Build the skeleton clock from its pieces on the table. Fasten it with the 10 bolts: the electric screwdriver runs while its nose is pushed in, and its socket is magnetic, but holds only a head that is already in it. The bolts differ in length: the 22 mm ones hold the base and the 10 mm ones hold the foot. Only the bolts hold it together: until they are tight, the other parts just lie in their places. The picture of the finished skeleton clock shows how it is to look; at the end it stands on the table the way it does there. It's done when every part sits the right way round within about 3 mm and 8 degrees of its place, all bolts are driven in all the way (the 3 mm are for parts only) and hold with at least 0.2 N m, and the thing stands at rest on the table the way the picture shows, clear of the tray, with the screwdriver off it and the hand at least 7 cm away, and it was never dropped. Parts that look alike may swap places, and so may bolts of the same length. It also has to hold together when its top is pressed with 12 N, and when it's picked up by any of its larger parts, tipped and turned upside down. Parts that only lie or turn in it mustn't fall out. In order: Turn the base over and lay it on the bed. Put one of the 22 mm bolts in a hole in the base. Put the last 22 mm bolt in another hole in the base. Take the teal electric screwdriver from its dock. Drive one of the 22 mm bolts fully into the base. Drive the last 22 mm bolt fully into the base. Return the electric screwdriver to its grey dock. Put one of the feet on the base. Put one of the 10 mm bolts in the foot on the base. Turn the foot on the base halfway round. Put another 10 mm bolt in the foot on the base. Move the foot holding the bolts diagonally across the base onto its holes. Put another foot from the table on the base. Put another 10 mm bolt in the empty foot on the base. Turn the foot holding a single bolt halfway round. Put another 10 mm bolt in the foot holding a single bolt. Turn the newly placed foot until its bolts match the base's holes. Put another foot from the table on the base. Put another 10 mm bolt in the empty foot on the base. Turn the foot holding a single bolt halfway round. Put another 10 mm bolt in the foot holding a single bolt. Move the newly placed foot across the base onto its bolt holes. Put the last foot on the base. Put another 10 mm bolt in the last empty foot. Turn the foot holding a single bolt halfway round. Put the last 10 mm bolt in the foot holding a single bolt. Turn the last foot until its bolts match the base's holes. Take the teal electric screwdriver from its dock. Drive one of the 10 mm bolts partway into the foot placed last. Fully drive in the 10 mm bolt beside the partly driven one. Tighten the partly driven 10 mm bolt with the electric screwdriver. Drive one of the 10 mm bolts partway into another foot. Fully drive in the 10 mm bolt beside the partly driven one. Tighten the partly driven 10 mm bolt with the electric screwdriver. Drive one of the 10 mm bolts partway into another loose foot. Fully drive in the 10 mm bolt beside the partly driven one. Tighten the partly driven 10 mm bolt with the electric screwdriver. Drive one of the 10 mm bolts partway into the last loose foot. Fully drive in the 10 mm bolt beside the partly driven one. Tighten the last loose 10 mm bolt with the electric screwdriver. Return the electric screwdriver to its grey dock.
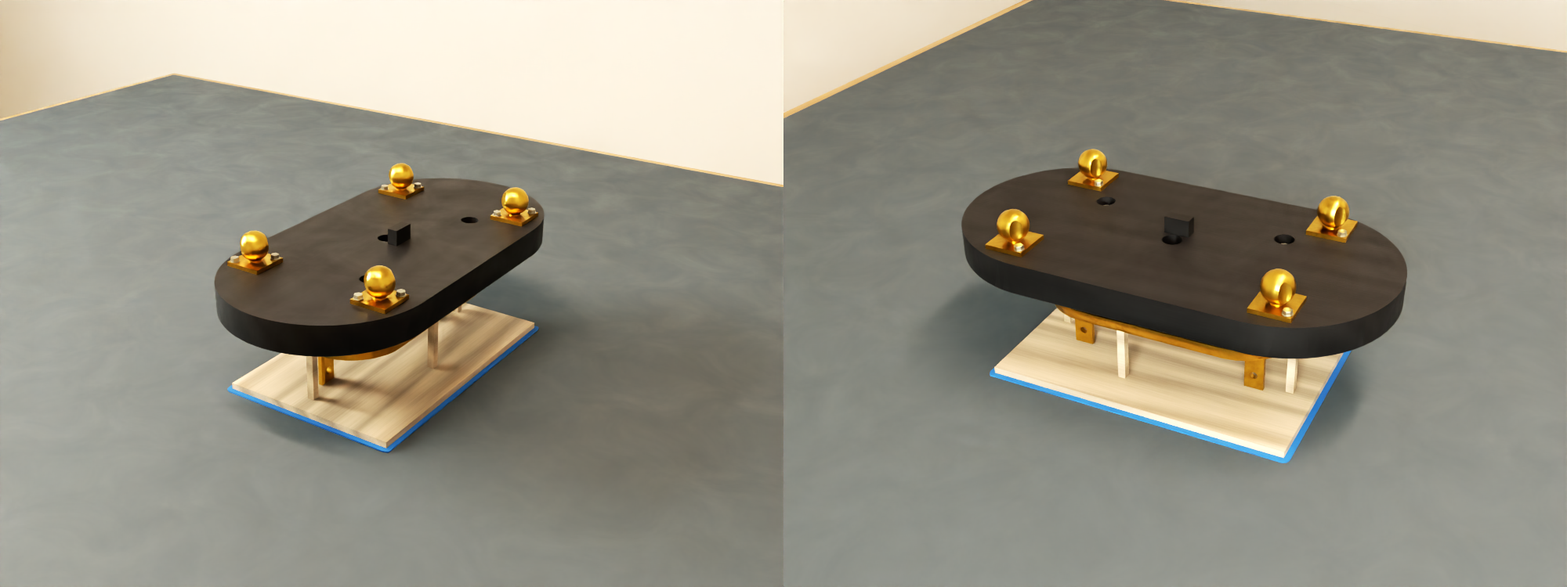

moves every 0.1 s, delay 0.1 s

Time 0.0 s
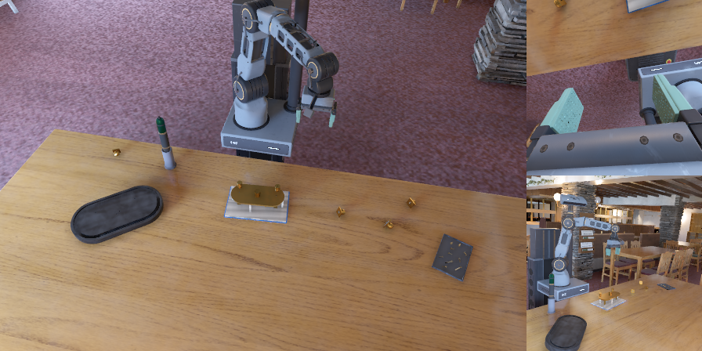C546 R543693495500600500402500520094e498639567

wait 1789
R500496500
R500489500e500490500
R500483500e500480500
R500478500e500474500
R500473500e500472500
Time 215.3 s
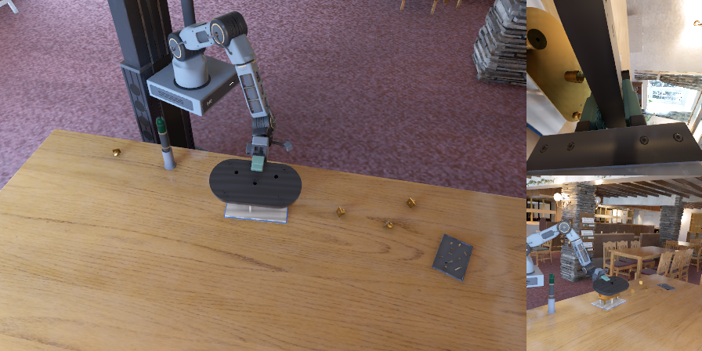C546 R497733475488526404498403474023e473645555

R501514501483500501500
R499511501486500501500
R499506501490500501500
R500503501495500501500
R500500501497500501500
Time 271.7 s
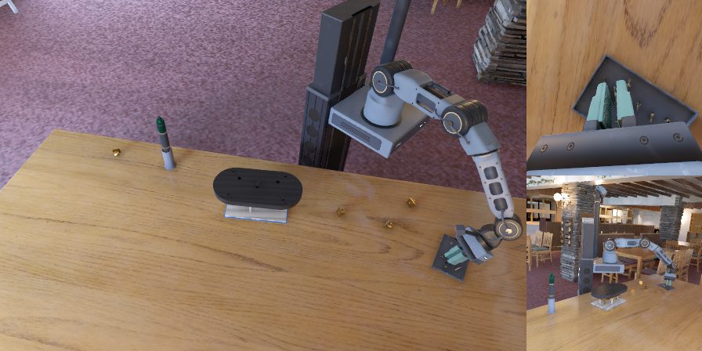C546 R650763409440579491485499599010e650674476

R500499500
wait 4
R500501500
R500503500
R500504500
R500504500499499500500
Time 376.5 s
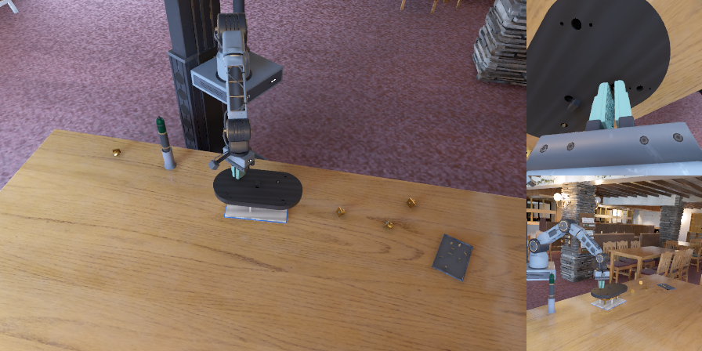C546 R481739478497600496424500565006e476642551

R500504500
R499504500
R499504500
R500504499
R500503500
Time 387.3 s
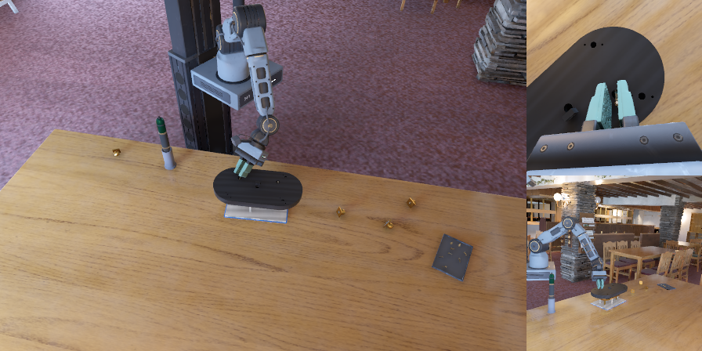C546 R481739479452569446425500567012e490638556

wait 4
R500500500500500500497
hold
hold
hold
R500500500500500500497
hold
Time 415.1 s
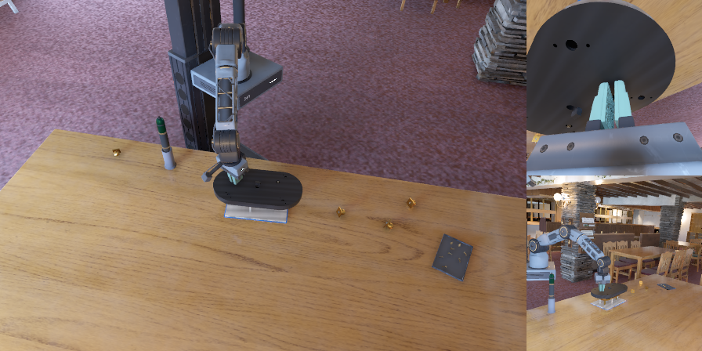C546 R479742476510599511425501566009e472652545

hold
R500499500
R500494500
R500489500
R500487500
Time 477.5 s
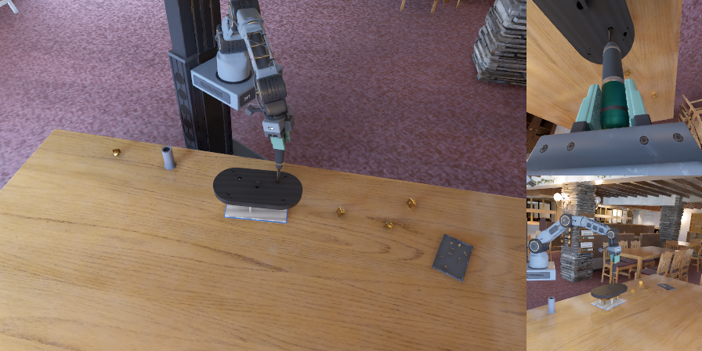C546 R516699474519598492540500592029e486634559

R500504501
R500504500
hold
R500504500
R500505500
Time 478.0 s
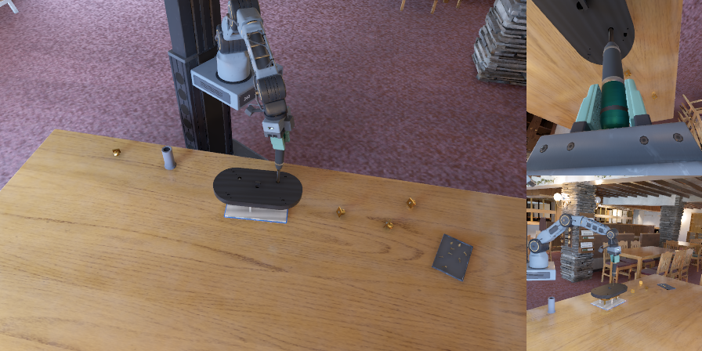C546 R516699474519598492540500592029e486634559

hold
hold
hold
R500505500
hold
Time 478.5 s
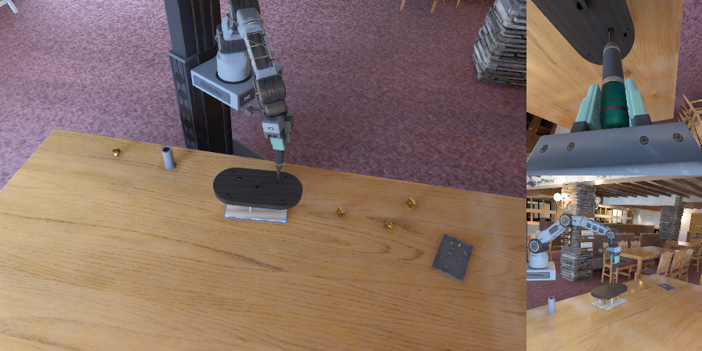C546 R516699474519598492540500592029e486634559

hold
hold
R501505500
hold
hold
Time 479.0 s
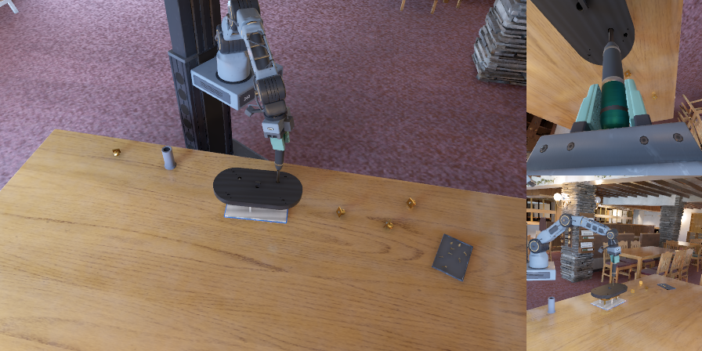C546 R516700474519598492540500592029e486634559

hold
R500505500
hold
hold
hold
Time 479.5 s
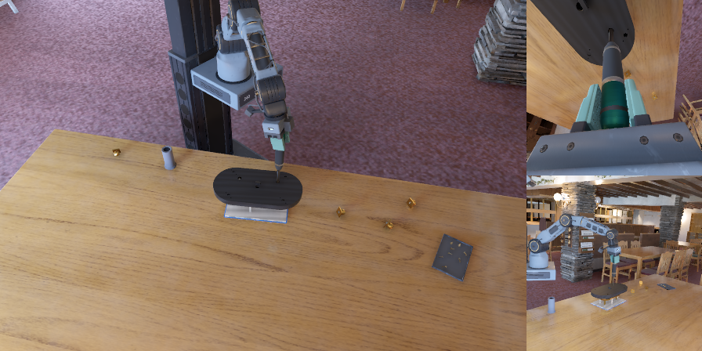C546 R516700474519598492540500592029e486634559

hold
R500505499
hold
hold
R501505500
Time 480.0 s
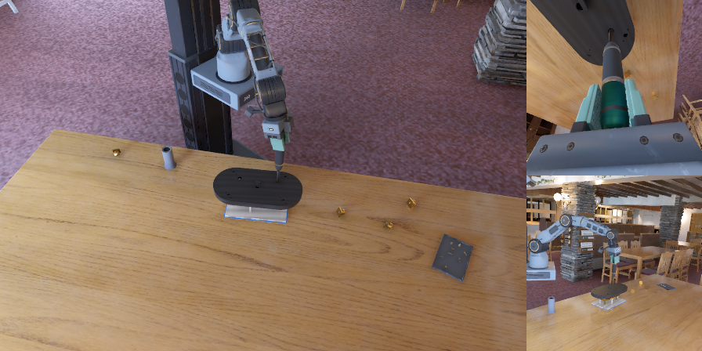C546 R516700474519598492540500592029e486634558

hold
hold
hold
R500505500
hold
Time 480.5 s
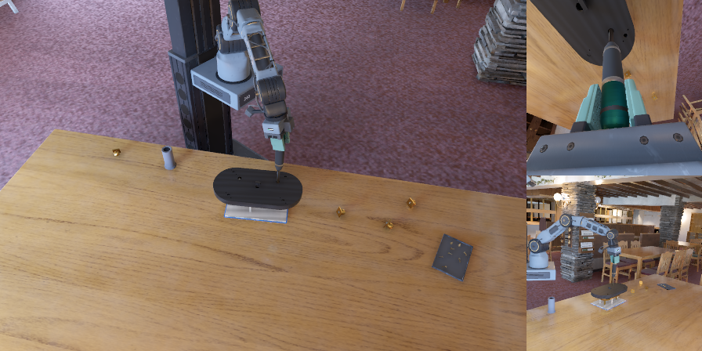C546 R516700474519598492540500592029e486634558

hold
hold
hold
R500505499
hold
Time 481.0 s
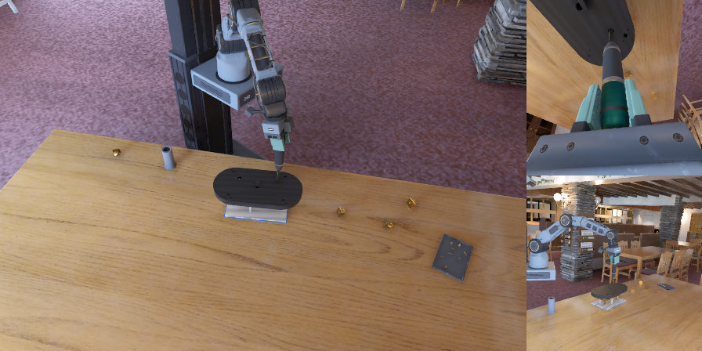C546 R516700474519598492540500592029e486634559

R500506500
hold
hold
hold
hold
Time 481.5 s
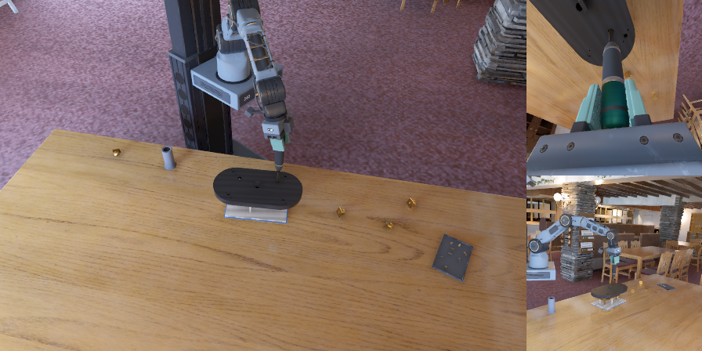C546 R516701474519598492540500592029e486634558

hold
hold
hold
hold
hold
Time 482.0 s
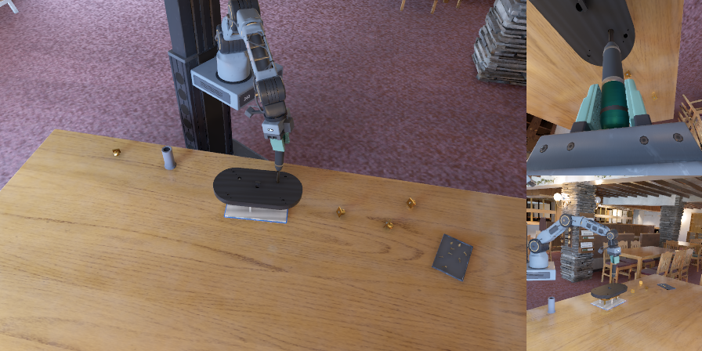C546 R516701474519598492540500592029e486634558

hold
R501505500
hold
hold
R500506499
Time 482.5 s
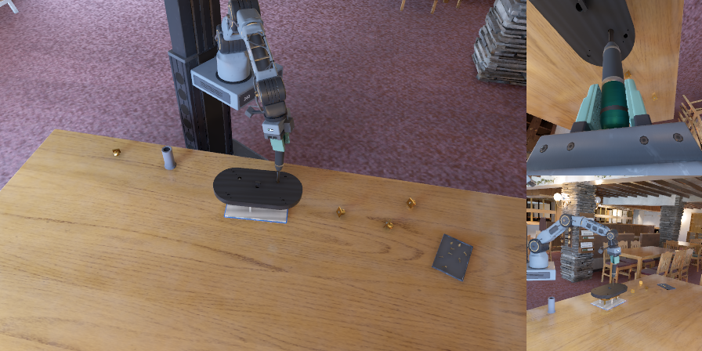C546 R516701474519598492540500592029e486634558

hold
R500505500
hold
hold
hold
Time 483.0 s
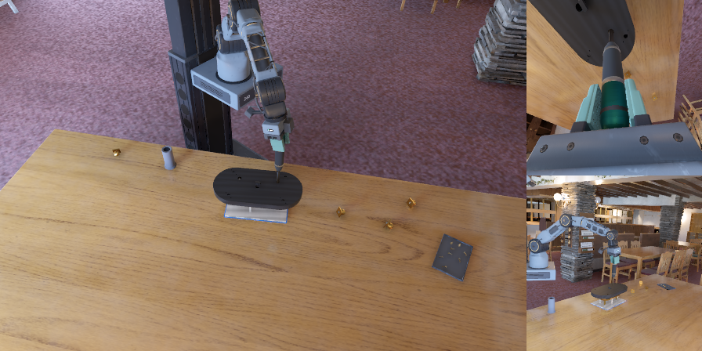C546 R516701474519598492540500592029e486634558

hold
hold
R501506500
hold
R500505500
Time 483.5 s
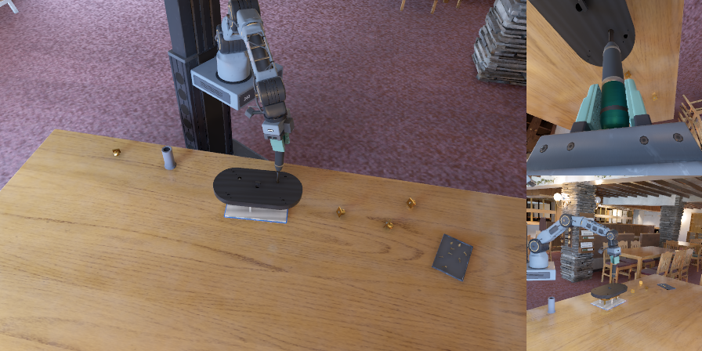C546 R516701474519598492540500592029e486634558

hold
hold
hold
hold
hold
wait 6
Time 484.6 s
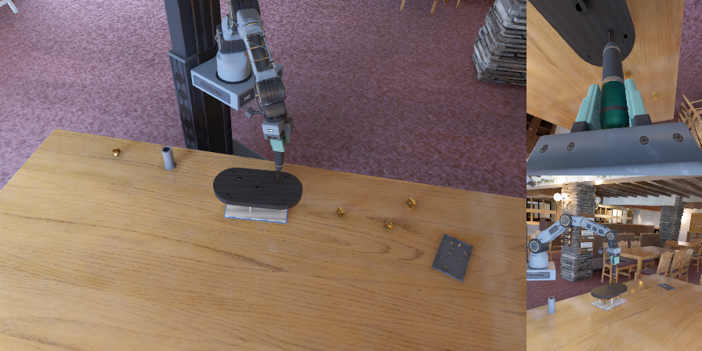C546 R516701474519598492540500592029e486634558

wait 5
R501504499
R501501499
R501497500
R500492500
R500488500
R499484500
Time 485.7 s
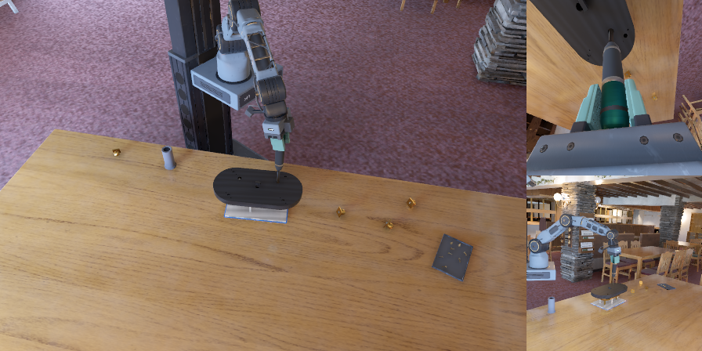C546 R516700474518598492540500592029e486634559

R498487501
R497492501
R496495502
hold
hold
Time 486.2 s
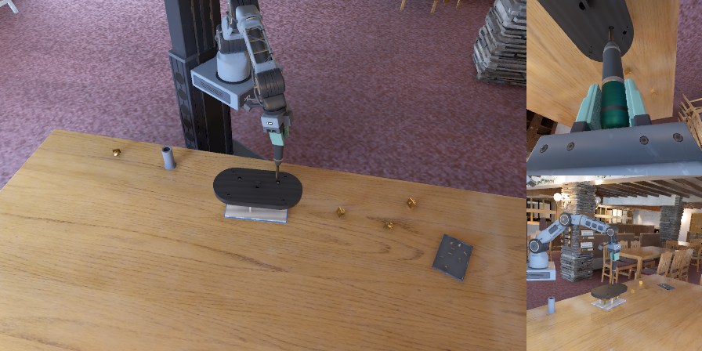C546 R515694474519598492540500592029e485632560

hold
hold
R500499500
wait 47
R500498500
R500495500
R500490501
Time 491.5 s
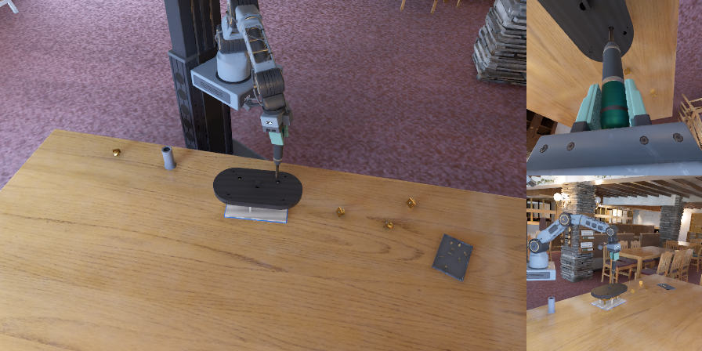C546 R515694474519598492540500592029e485632560

R498483501
R494479500500501500500
R479484498500505500500
R463492497500509500500
R452498498500512500500
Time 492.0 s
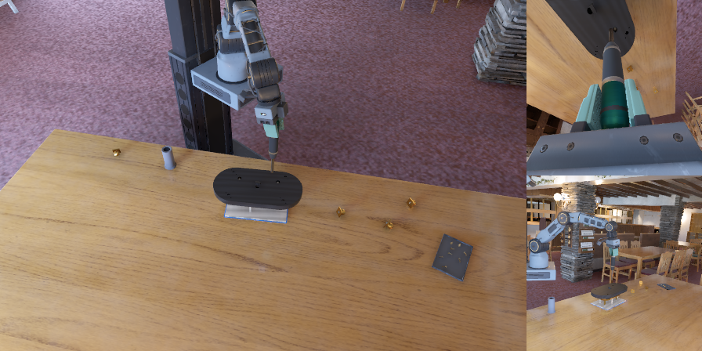C546 R508687474518598491545500589029e483630561

R448501500500513500500
R447502502500513500500
R447501505500513500500
R446502508500514500500
R448503511500514501500
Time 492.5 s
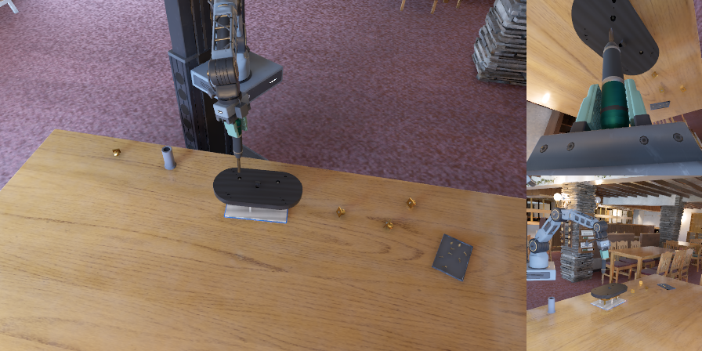C546 R479688475516598487566499575029e472625565

R448503514501514501500
R449503517500514500500
R450504520500513500500
R450503522500513500500
R452503524500514500500
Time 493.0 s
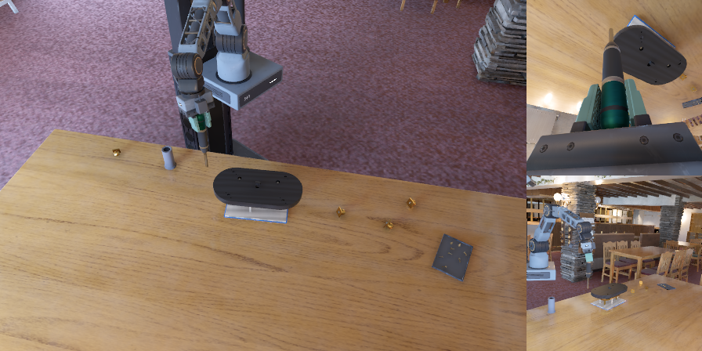C546 R451690485512598483583499555029e463620573

R454503527501515500500
R455503529501515501500
R457504531500514501500
R459505534500514500500
R462506535500515500500
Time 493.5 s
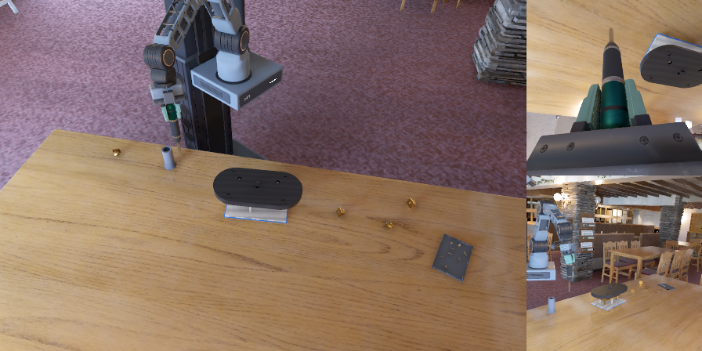C546 R426693501507598480595500530029e456615582

R468505534501513500500
R473504531501511500500
R482503522500508501500
R490502512500505501500
R496500505
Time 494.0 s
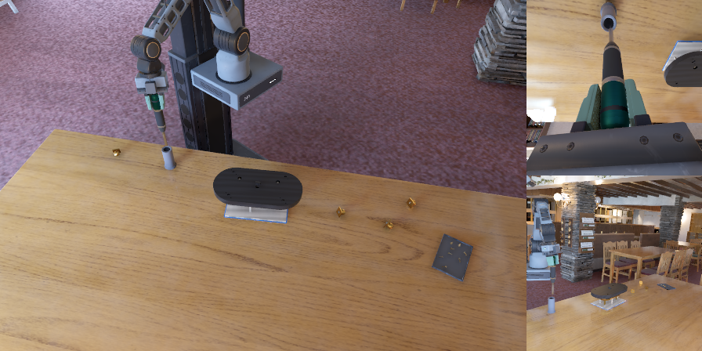C546 R411696517502598480600500510029e454612591

hold
R500499500500500500500
R501499500
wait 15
R500500500
R500503500
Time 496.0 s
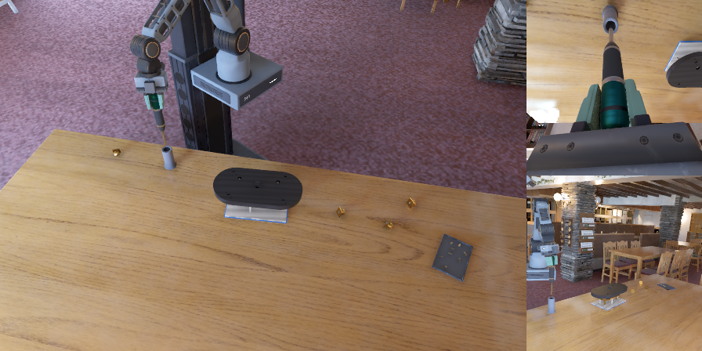C546 R411696517502598480600500508029e454612592

R500508500
R500516501
R500523501
R500528501
R500528500
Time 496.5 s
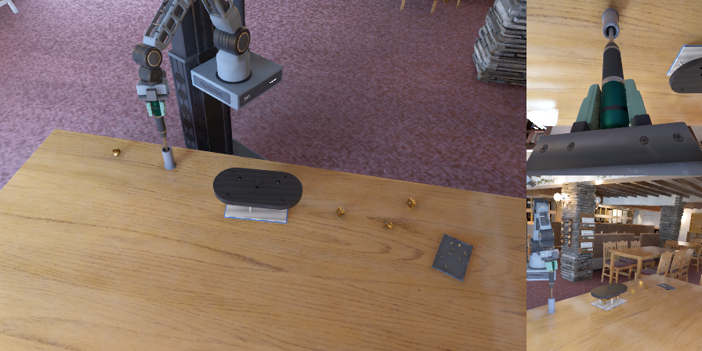C546 R410705517502598480600500509029e452614589

R500526500
R500520500
R500513501
R500507501
hold
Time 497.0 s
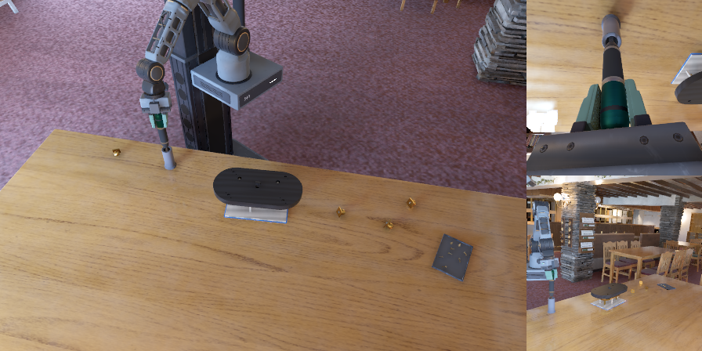C546 R410717517502598480600500509029e448617584

R500500500
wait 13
R501500500
R501502500
R500504500
R500504500
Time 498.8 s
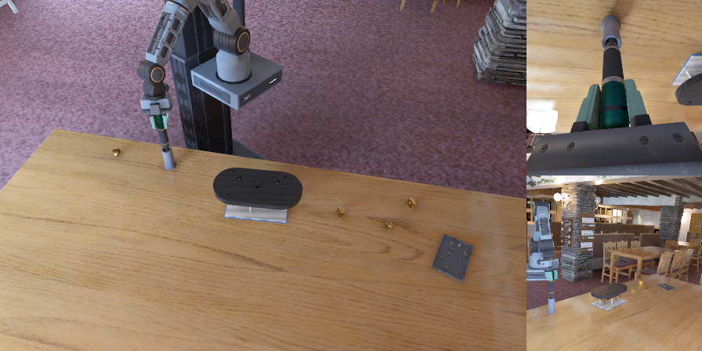C546 R410718517502598480600500509029e448617583

R500504500
R500504501
R500504501
R500504500
R500504500
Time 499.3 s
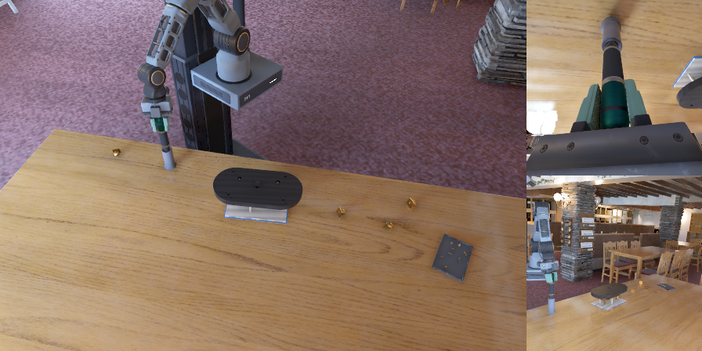C546 R410721518502598480600500509029e447618582

R500504500
R500504501
R500499500
hold
hold
